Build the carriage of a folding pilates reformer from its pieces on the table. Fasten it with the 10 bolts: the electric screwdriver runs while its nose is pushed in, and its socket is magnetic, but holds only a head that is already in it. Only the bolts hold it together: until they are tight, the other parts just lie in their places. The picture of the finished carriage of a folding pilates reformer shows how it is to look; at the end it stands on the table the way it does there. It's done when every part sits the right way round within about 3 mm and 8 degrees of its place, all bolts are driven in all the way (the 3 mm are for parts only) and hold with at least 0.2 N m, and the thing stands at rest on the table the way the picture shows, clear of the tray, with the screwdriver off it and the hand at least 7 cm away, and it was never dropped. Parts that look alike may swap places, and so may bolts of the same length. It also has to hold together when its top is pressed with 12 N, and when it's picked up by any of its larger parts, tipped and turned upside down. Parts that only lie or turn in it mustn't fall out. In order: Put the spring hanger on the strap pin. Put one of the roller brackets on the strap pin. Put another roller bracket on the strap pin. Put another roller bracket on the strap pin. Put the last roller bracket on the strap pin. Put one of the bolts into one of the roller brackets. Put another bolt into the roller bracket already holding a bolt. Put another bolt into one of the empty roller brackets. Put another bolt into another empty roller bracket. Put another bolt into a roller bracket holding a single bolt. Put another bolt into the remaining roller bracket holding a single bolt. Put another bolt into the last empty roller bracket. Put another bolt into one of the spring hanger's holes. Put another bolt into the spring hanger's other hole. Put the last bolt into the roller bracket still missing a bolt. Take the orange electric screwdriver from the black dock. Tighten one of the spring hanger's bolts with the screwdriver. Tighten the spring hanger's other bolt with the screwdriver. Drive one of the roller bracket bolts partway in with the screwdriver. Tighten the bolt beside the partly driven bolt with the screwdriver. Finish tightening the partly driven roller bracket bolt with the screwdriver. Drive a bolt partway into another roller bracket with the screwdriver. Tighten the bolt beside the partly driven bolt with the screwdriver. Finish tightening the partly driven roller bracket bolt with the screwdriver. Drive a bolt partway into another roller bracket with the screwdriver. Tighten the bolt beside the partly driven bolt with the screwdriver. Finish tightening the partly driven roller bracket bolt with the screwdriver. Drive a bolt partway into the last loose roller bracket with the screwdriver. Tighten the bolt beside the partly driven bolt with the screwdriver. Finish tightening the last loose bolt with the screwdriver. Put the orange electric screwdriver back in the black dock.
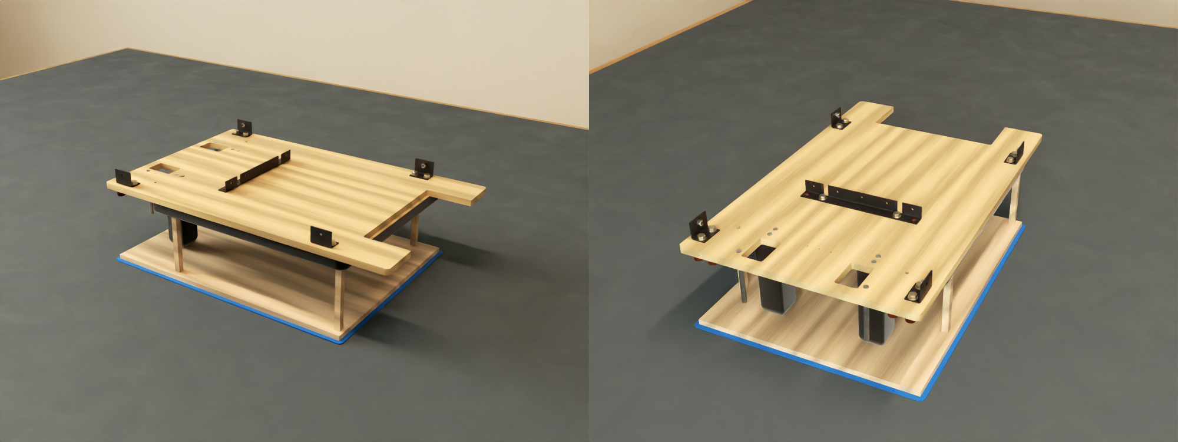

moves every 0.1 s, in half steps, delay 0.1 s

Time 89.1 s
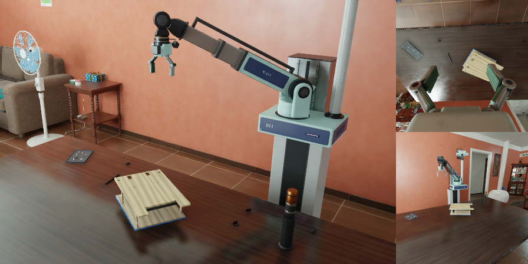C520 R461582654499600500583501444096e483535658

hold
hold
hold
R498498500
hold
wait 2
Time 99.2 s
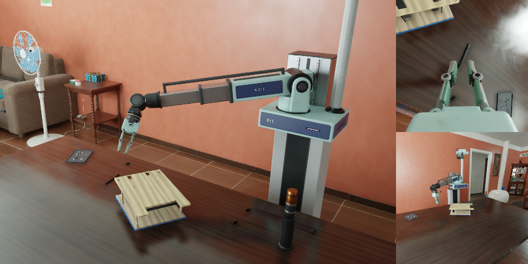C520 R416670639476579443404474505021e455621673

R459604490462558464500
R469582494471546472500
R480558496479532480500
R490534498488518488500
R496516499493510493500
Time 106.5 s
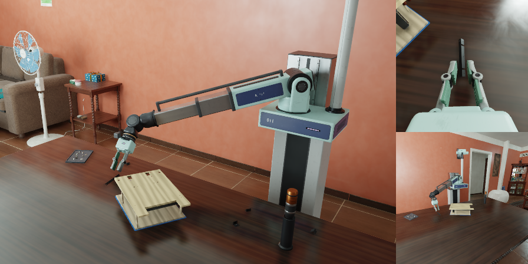C520 R410686637472571436408499539021e450639675

R498512498
R499512496500498500500
R499514496
R499514496
R498516498498500500500
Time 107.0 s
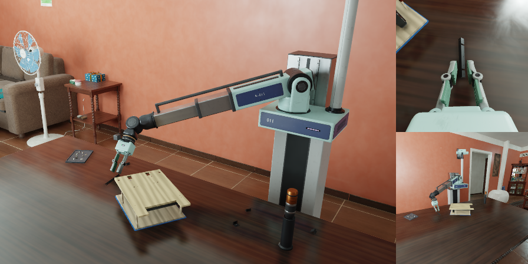C520 R409689637473571436408499538021e450642675

R498514498
R498514498
R498512498
R498512498
R498510498
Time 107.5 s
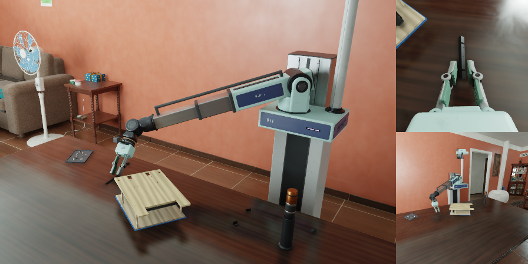C520 R409691636473571435408500538021e450644675

R498510500
R500508500
R500508500
R500506500
R500500500
hold
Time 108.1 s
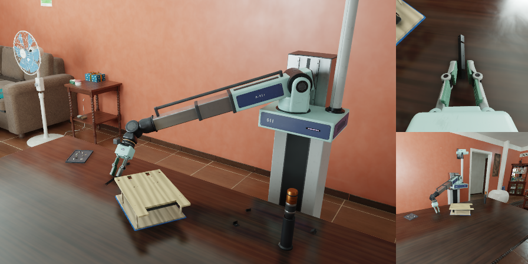C520 R409693636472571435408500539021e449646675

hold
hold
hold
hold
R500500500500500500479
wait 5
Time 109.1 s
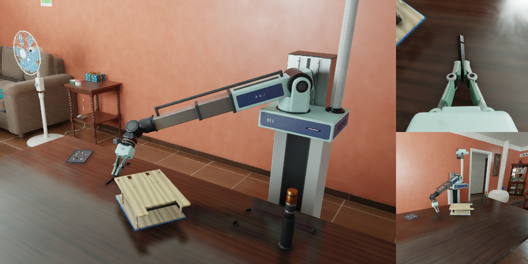C520 R409692636472571435408499539003e449645674

hold
hold
hold
R496504501
hold
R498504500
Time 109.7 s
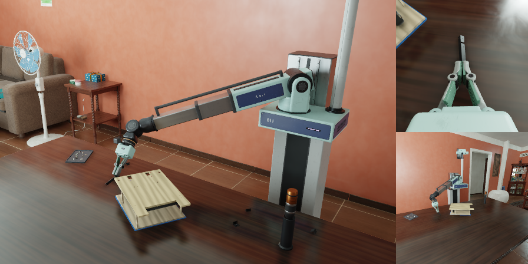C520 R410692636473570435408500538001e450645675

R500504500
R502504498
R504504499503500505500
R507506497509500518500
R509506496514500531500
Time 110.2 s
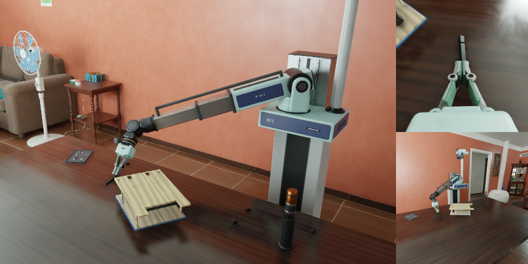C520 R410692636471570435408498539000e451645674

R511506496521500541500
R511506494522500545500
R511506494524500547500
R509506494524500547500
R509506496524500547500
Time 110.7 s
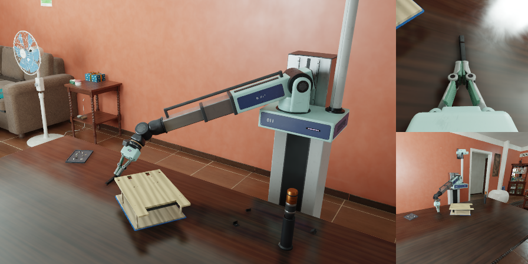C520 R412692635451566444413467537000e466647669

R509506496522500545500
R509506496522500545500
R509504496521500541500
R507500497515500529500
hold
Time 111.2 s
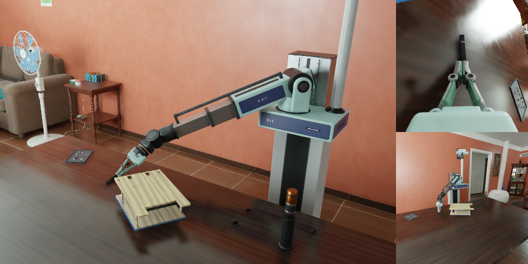C520 R414692634431555452429437530000e477653664

hold
hold
hold
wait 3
R500500500500500500514
hold
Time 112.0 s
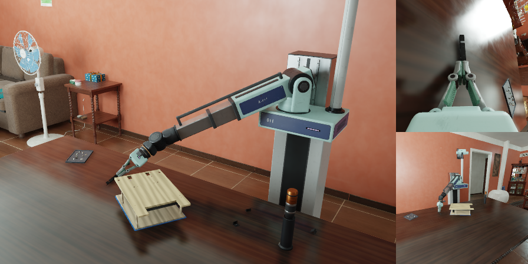C520 R414692634429553454431433528000e478653664

hold
R500500500500500500505
hold
R502502502
R504498503
